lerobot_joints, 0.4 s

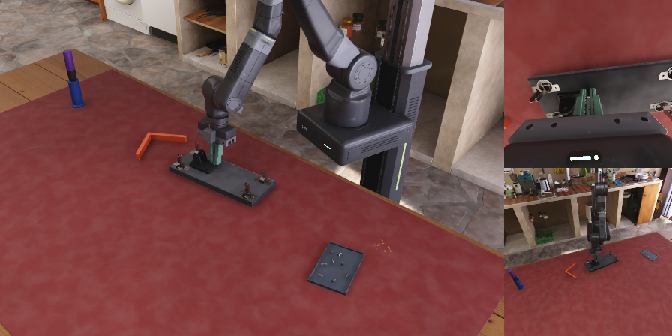R joints -2 46 100 4 28 -26, 515 -44 40, 10 4 -99, -40 91 -1, 6. Torso joints 438. Base. Camera 1079 1170 971, -40 -70 -59, -87 50 0
{"j1.pos": -1.7, "j2.pos": 46.2, "j3.pos": 100.1, "j4.pos": 4.3, "j5.pos": 28.0, "j6.pos": -25.9, "grip.pos": 6, "t1.pos": 437.8, "forward.pos": 0.0, "left.pos": 0.0, "turn_left.pos": 0.0}

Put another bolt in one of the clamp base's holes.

{"j1.pos": 0.4, "j2.pos": 45.4, "j3.pos": 102.6, "j4.pos": 16.5, "j5.pos": 19.9, "j6.pos": -39.2, "grip.pos": 0, "t1.pos": 437.5, "forward.pos": -0.1, "left.pos": 0.2, "turn_left.pos": 0.0}
